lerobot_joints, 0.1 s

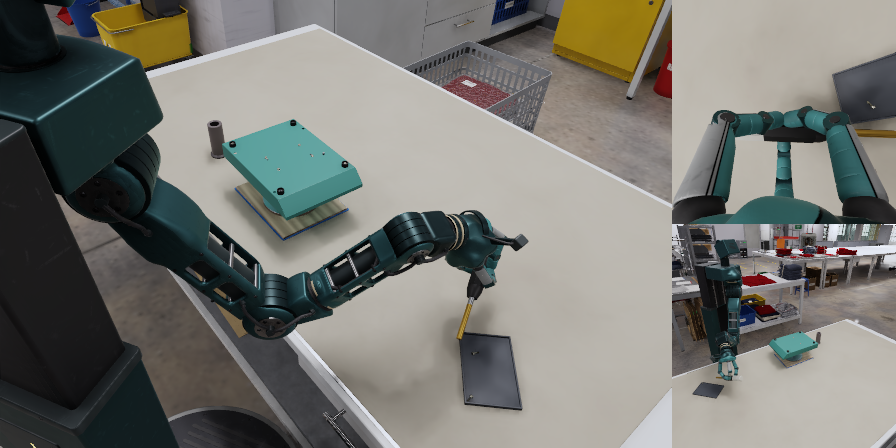R joints 62 25 104 25 -60 152, 401 -487 114, 36 -43 -83, -70 46 -54, 15, tips 0 -8 143, 6 4 144, -29 16 153. Torso joints 546. Base. Camera -313 -461 813, 69 27 -67, 37 -93 1
{"j1.pos": 62.3, "j2.pos": 25.4, "j3.pos": 104.2, "j4.pos": 24.6, "j5.pos": -59.7, "j6.pos": 152.4, "grip.pos": 10, "thumb_x.pos": 0.0, "thumb_y.pos": -8.1, "thumb_z.pos": 143.3, "index_x.pos": 6.2, "index_y.pos": 3.6, "index_z.pos": 143.9, "middle_x.pos": -28.5, "middle_y.pos": 16.5, "middle_z.pos": 152.8, "t1.pos": 545.9, "forward.pos": 0.0, "left.pos": 0.0, "turn_left.pos": 0.0}

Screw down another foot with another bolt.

{"j1.pos": 67.1, "j2.pos": 30.7, "j3.pos": 96.2, "j4.pos": 24.3, "j5.pos": -60.8, "j6.pos": 156.7, "grip.pos": 1, "thumb_x.pos": 0.0, "thumb_y.pos": -4.0, "thumb_z.pos": 141.2, "index_x.pos": -6.6, "index_y.pos": -3.3, "index_z.pos": 134.1, "middle_x.pos": 10.2, "middle_y.pos": -5.4, "middle_z.pos": 128.8, "t1.pos": 546.0, "forward.pos": 0.0, "left.pos": 0.0, "turn_left.pos": 0.0}
